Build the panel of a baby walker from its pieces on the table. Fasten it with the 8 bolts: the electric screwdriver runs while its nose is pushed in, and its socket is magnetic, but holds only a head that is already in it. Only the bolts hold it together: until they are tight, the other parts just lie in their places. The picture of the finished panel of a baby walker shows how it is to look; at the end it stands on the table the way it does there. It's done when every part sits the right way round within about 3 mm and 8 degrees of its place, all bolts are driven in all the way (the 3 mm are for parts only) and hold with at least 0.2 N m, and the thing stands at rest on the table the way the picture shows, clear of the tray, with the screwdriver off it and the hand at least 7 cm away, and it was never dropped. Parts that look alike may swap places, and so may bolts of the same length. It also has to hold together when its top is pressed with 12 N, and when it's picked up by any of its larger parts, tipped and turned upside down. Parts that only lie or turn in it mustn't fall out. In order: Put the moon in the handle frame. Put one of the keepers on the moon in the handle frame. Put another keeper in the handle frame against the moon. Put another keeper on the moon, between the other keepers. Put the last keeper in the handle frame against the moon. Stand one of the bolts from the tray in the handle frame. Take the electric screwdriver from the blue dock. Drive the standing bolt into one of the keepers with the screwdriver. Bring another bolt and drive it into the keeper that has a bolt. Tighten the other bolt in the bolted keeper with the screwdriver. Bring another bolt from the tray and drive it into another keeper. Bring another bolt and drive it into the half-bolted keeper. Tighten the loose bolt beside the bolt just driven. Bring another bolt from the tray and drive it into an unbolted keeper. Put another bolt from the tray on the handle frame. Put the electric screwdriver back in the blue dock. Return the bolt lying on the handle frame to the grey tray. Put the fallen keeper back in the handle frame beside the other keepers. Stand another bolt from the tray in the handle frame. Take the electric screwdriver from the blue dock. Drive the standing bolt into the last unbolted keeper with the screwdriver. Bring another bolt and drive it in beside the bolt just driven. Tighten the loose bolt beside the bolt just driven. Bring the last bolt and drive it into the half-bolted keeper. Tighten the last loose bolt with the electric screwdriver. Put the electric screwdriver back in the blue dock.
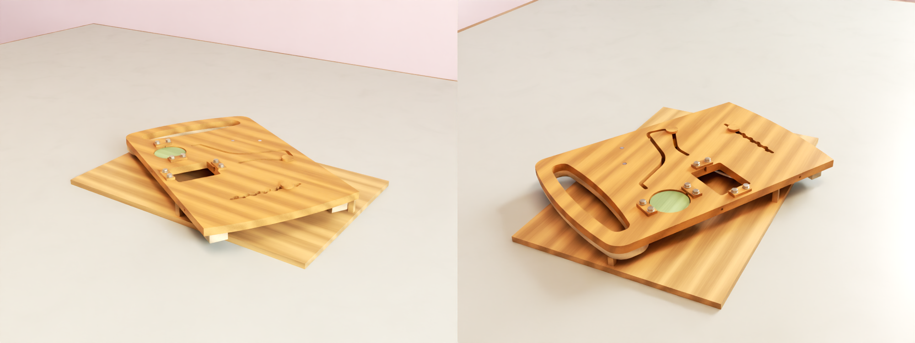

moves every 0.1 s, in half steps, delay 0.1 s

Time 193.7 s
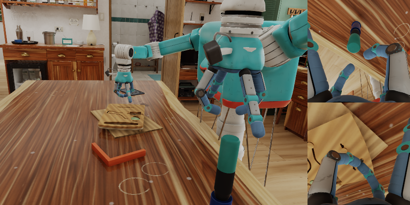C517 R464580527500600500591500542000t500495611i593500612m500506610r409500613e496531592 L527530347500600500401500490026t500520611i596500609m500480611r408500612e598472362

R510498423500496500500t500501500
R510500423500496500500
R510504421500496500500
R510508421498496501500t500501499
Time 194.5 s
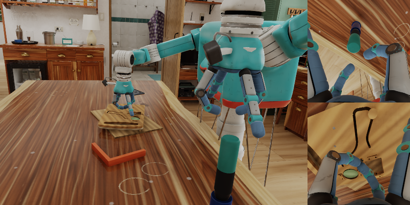C517 R467584497501600500588499547000t500495611i593500612m500505610r409500613e492532566 L527530347500600500401500490026t500520611i596500609m500480611r408500612e598472362

R504508473t500501499m500499500
R503504482
R501500491
hold
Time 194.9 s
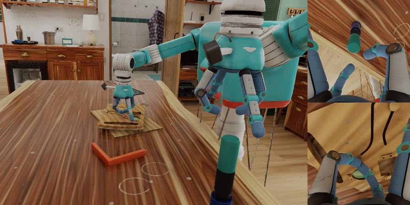C517 R467586492501600500588499547000t500495611i593500612m500505610r409500613e493532559 L527530347500600500401500490026t500520611i596500609m500480611r408500612e598472362

hold
hold
R503496501500498500500
hold
hold
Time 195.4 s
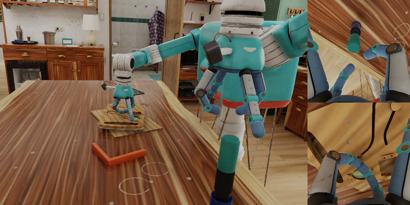C517 R467586492500600500588500547000t500495611i593500612m500505610r409500613e493532559 L527530347500600500401500490026t500520611i596500609m500480611r408500612e598472362

hold
hold
hold
hold
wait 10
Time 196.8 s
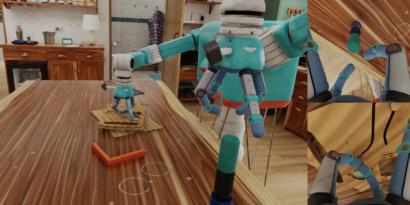C517 R467586492500600500588500547000t500495611i593500612m500505610r409500613e493532559 L527530347500600500401500490026t500520611i596500609m500480611r408500612e598472362

hold
hold
hold
hold
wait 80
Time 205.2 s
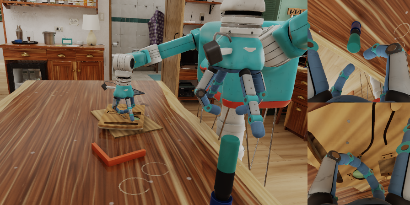C517 R467586492500600500588500547000t500495611i593500612m500505610r409500613e493532559 L527530347500600500401500490026t500520611i596500609m500480611r408500612e598472362

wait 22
Rt500501499
R502496499500492500500t500503498i499500501m500496498r500500499
R504494501500478500500i497500502r501500500
R507490502500460500500i498500501m500497498r499500499
R508486504500446500500t500499500i502500498m500500499r494500495
